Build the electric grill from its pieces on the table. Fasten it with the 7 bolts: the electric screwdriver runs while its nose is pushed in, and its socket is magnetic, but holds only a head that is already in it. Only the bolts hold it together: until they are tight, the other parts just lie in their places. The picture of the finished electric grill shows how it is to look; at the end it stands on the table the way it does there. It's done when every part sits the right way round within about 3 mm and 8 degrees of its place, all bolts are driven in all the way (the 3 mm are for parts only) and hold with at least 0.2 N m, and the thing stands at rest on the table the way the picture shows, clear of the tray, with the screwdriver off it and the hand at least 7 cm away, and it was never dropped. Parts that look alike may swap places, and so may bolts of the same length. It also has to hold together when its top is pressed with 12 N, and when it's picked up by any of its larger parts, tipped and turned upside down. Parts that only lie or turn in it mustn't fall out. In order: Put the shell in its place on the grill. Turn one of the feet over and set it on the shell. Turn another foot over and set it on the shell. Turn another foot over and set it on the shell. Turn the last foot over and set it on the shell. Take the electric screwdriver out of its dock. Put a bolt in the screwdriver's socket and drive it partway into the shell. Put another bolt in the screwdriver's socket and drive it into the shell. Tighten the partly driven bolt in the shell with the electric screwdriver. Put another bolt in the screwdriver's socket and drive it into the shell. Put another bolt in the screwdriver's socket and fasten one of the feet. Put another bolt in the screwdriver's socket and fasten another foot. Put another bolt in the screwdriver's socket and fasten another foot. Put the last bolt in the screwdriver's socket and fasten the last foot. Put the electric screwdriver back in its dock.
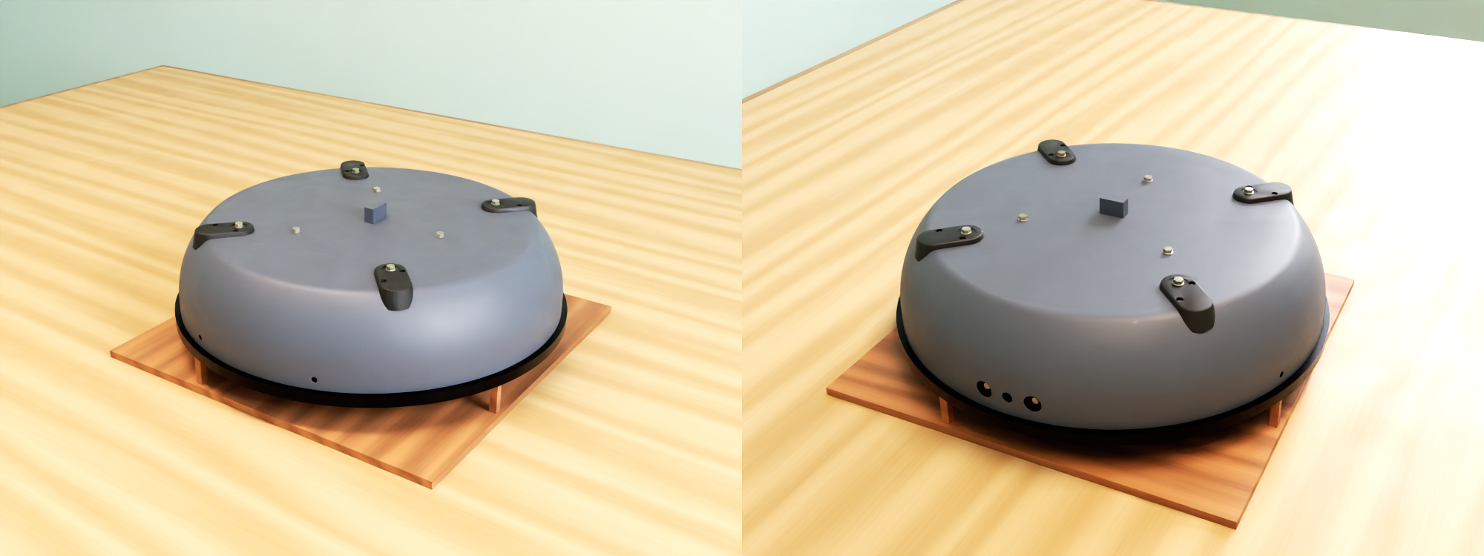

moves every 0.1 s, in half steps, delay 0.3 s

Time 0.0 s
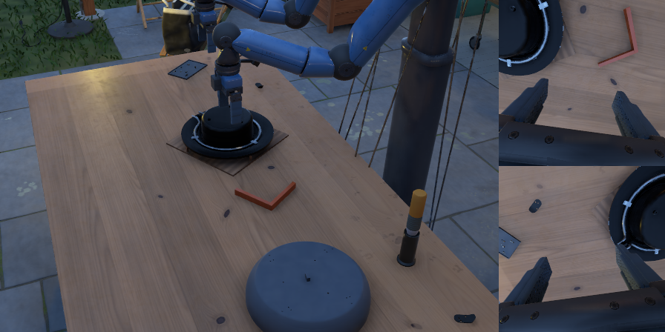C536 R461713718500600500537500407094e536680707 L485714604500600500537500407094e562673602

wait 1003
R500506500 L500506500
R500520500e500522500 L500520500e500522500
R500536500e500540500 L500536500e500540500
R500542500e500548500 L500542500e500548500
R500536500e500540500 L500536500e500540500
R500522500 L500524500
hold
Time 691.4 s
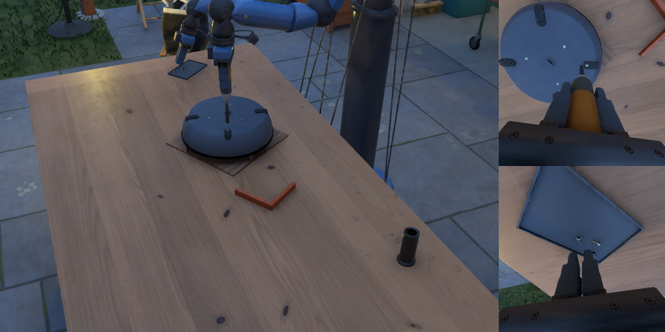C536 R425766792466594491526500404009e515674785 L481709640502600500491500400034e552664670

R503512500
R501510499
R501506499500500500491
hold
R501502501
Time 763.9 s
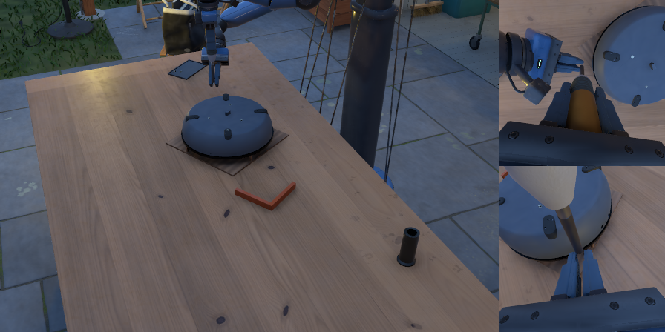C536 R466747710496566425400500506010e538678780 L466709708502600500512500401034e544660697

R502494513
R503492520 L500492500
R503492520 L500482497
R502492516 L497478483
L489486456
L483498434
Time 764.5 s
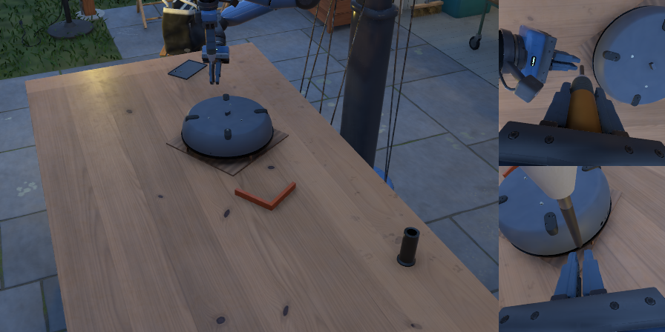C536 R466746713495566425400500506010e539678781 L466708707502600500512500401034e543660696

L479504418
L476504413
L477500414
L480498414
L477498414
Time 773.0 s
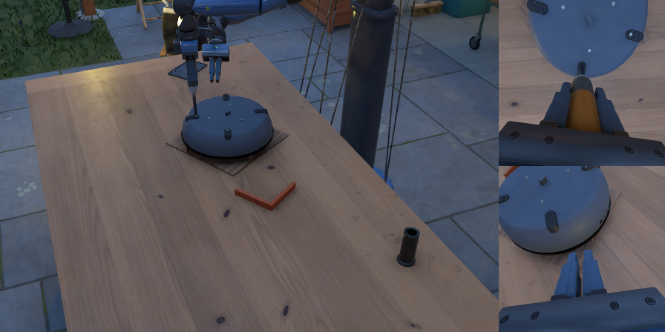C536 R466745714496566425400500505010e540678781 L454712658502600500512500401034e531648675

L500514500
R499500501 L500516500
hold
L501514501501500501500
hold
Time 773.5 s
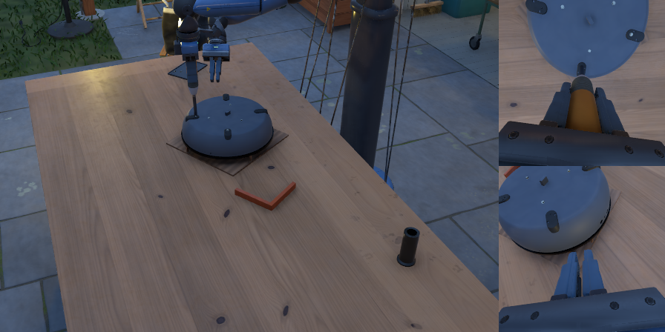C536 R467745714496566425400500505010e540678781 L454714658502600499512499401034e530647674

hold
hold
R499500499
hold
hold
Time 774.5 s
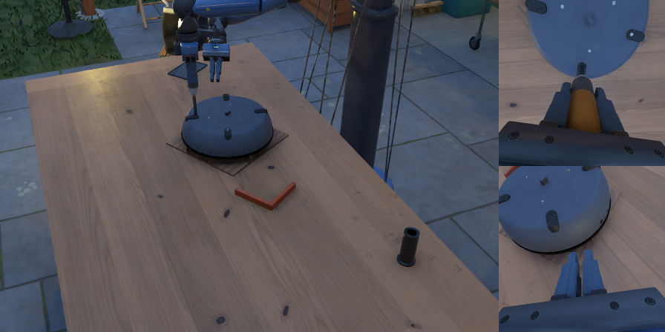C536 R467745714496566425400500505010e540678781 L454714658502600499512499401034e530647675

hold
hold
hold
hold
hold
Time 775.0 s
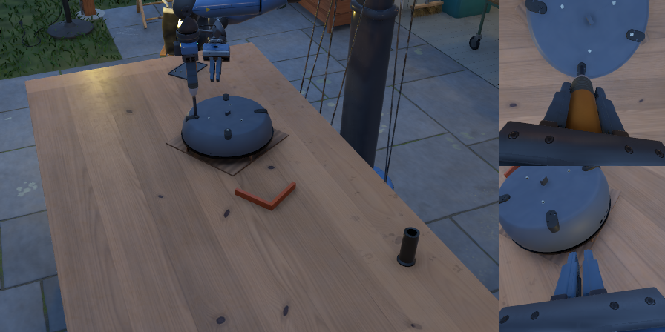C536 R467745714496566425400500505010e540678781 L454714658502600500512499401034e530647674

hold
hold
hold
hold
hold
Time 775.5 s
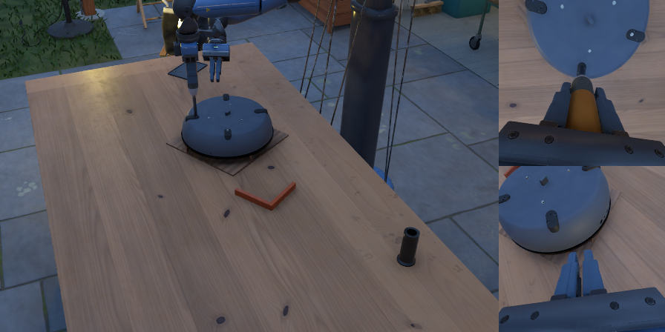C536 R467745714496566425400500505010e540678781 L454714658502600500512499401034e530647674

hold
hold
hold
hold
hold
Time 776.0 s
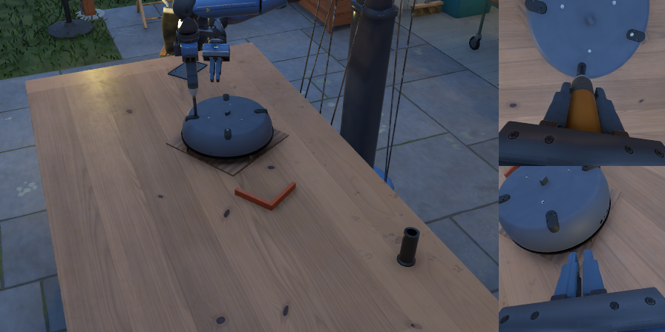C536 R467745714496566425400500505010e540678781 L454714658502600500512499401034e530647674

hold
hold
hold
hold
hold
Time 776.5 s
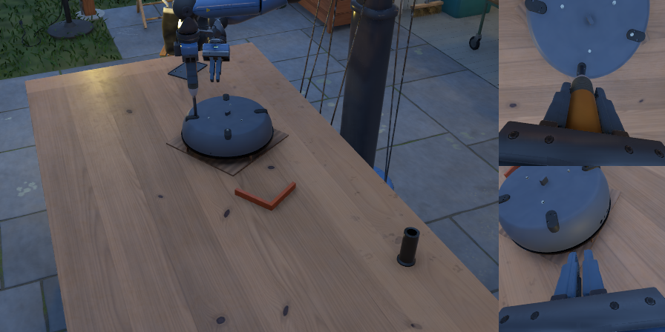C536 R467745714496566425400500505010e540678781 L454714658502600500512499401034e530647674

hold
hold
hold
hold
hold
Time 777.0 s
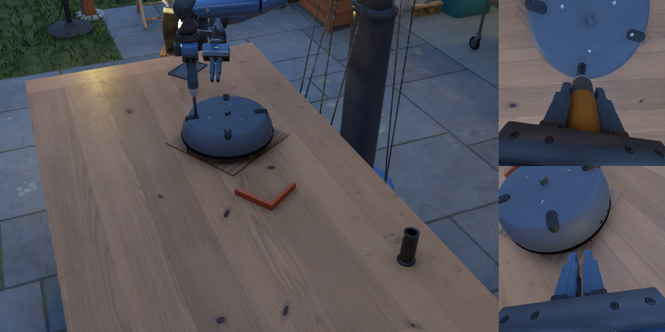C536 R467745714496566425400500505010e540678781 L454715658502600500513500401034e530647674

hold
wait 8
L501500501
L500490503
L500486506
L499478510
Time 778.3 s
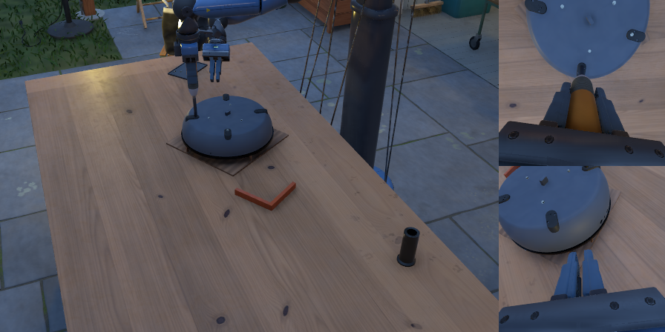C536 R467745714496566425400500505010e540678781 L454714658502600500512499401034e530647674

L499474516
L500480517
L500488514
hold
hold
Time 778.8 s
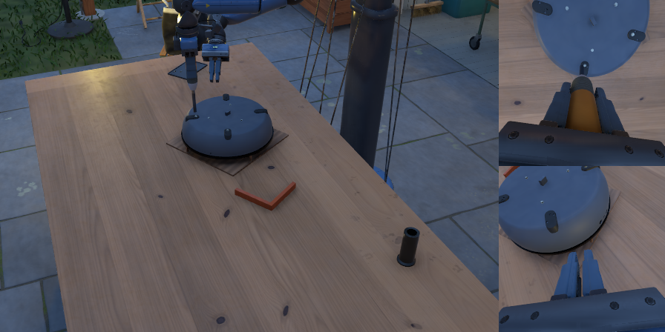C536 R466745714496566425400500505010e540678781 L453710660501600500512500401034e531649676

L500498497
hold
hold
hold
hold
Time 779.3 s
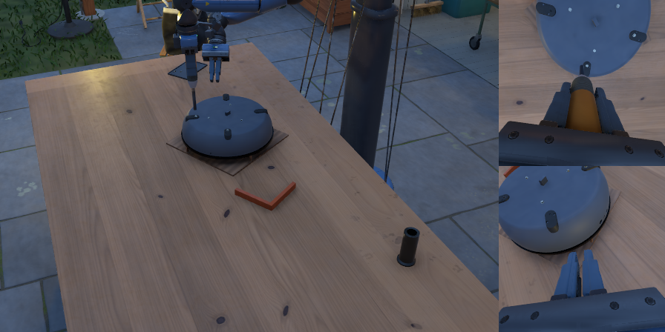C536 R466745714496566425400500505010e540678781 L453709661502600500512500401034e531648676

hold
hold
hold
hold
hold
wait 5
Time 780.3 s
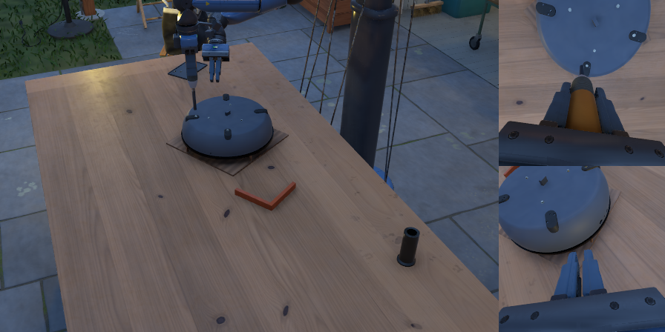C536 R466745714496566425400500505010e540678781 L453709661502600500512500401034e531648676

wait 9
R497502506504500501500
R486506520511498505500
R472510537520496511500
R460518559531492516500
R452524576540488519505
R445524586547486520500
R445524589550484520503
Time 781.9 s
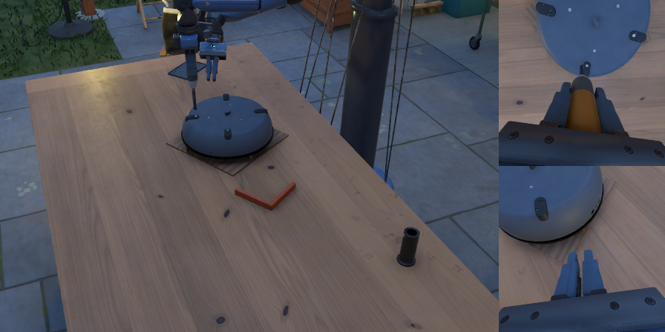C536 R461748722492576436400491501010e538678780 L453709661501600500512500401034e531648676

R444522590550482520500
R444520593550480520500
R442520592550478518500
R444520590550478515500
R442520589550476515500
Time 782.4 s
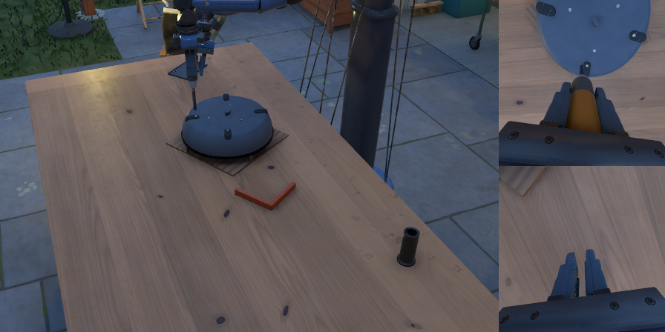C536 R447754744484594469405478481015e532677779 L453709661502600500512500401034e531648676

R442522589551474513503
R442520589551474510500
R445518586547474509504
R450516580544474506500
R460512570538476504500
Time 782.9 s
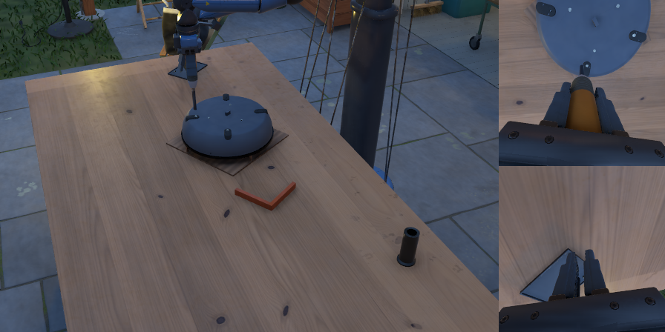C536 R429760771473595514417484447016e518675777 L453709661501600500512500401034e531648676

R473506549527484504500
R485502527516490504500
R493500510507496501500
hold
hold
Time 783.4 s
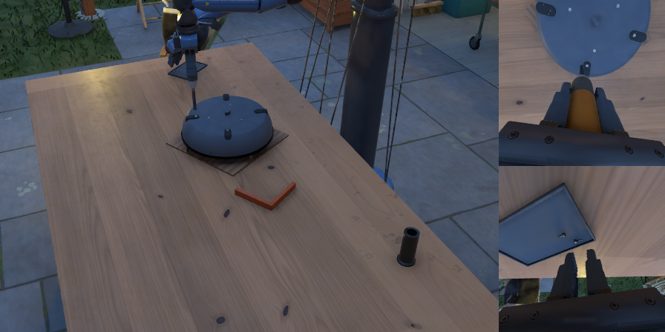C536 R419763787464587535429499430017e508672776 L453709661502600500512500401034e531648676

hold
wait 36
R501500501
R501510501
R501520501
R501522501500498500500
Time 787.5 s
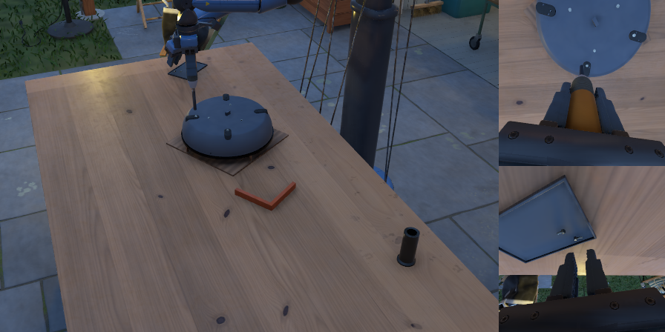C536 R419763787464586536429500430017e507672776 L453709661502600500512500401034e531648676

R500520500
R500514500
R503512500
R503510500
R503506500
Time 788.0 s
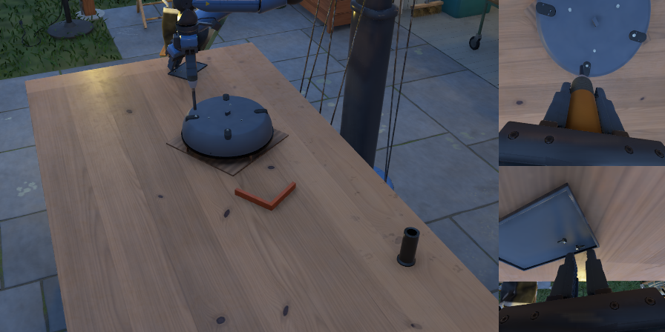C536 R419768787464586536430500429017e503670776 L453709661502600500512500401034e531648676

hold
hold
R500500500500500500497
hold
hold
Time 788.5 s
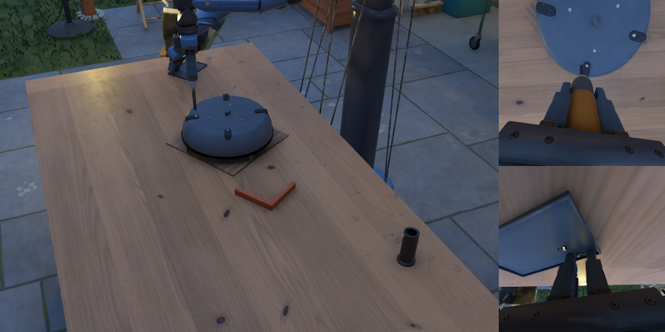C536 R419771787464586535430500429017e501669775 L453709661502600500512500401034e531648676

hold
R503498500500500500497
hold
R500500500500500500497
hold
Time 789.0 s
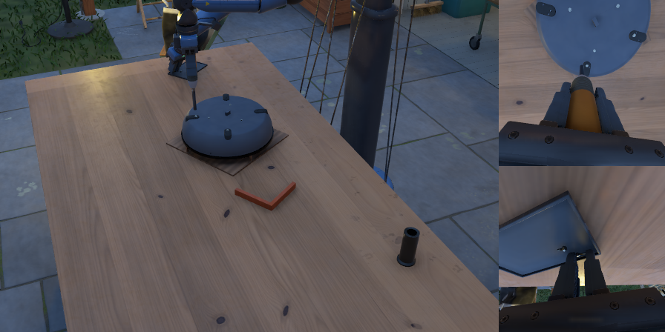C536 R419771787464586536430500429011e501669775 L453709661502600500512500401034e531648676

R501500501500500500497
hold
hold
hold
hold
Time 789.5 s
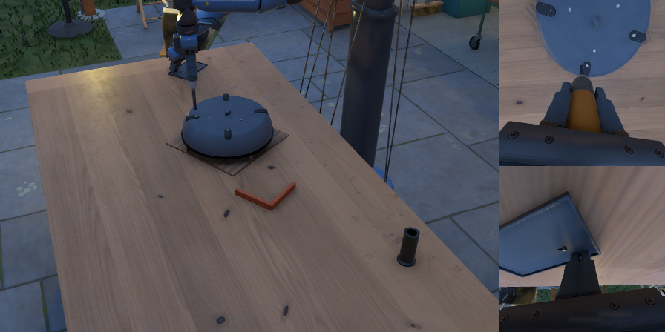C536 R419771787464586536430500429002e501669775 L453709661502600500512500401034e531648676

R500498500500500500507
hold
hold
hold
hold
hold
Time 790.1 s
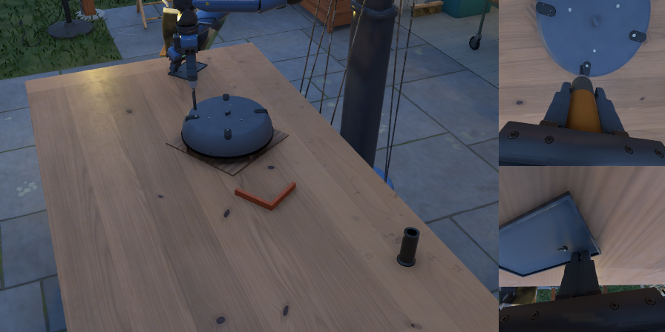C536 R419771787464586536430500429003e501669775 L453709661502600500512500401034e531648676

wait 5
R501492501
R503484503
R514484511
R524490521
R533498526
R534502528
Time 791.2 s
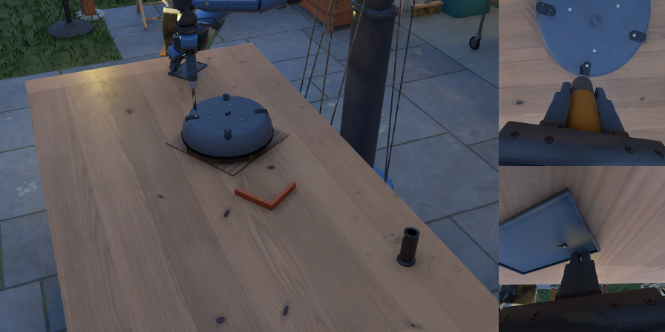C536 R420769788464586535430500429003e505671776 L453709661502600500512500401034e531648676

R524504521
R512508511
R504510504
R501510501
R500506500
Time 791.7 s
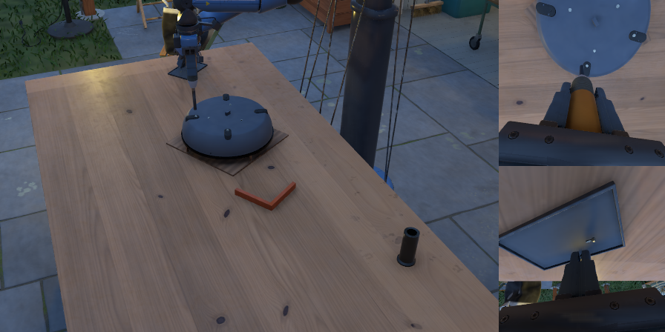C536 R427769794464586535430500429003e514674779 L453709661501600500512500401034e531648676

hold
hold
hold
hold
hold
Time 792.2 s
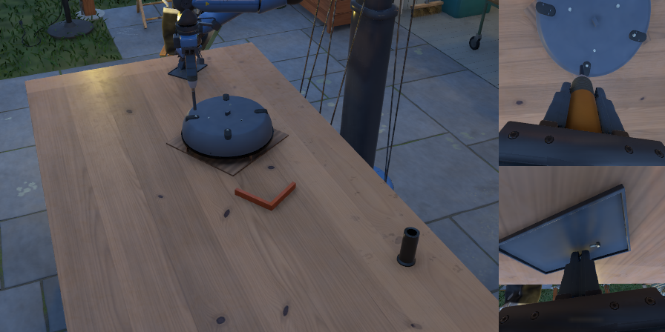C536 R427771794464586536430500429003e513674779 L453709661502600500512500401034e531648676

hold
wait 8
R500500500499500501516
hold
R501498501
hold
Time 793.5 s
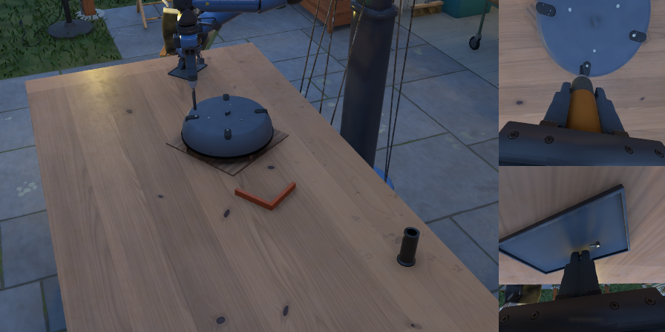C536 R427771794464586536430500429003e513674779 L453709661502600500512500401034e531648676

hold
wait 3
R500494500
R500480500
R500472500501496496503
R503474500501484487500
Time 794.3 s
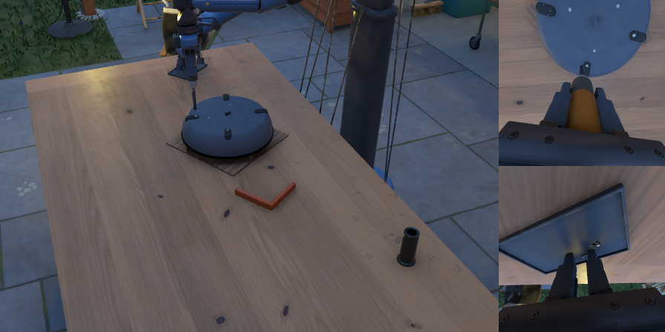C536 R427771794464586535430500429019e513674779 L453709661502600500512500401034e531648676

R500480500500468480497
R499492499498452473500
R499498496495442470492
R497498494494438475500
R496498496491436480500
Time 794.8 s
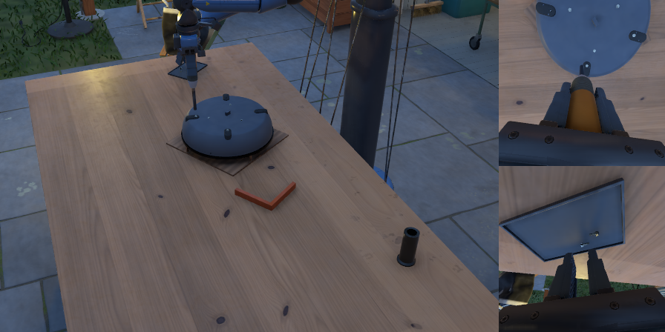C536 R427765794468590529444507418022e516674780 L453709661501600500512500401034e531648676

R499498496490434485500
R497496494489434492496
R496496496489434497500
R497498497490442502500
R497498497493458504500
